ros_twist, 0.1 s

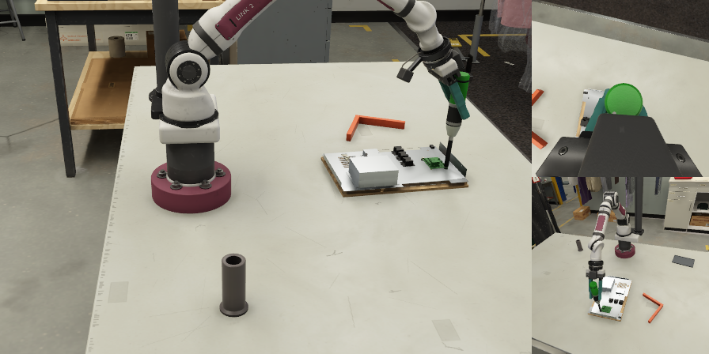R 592 50 919, 49 7 -87, 14 -99 0, 33. Camera 1 -1324 1496, 11 88 -47, 99 -11 2

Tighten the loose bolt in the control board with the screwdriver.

twist: {linear: {x: 0.000, y: 0.000, z: 0.000}, angular: {x: 0.00, y: 0.00, z: 0.00}}
gripper: {position: 0.024}
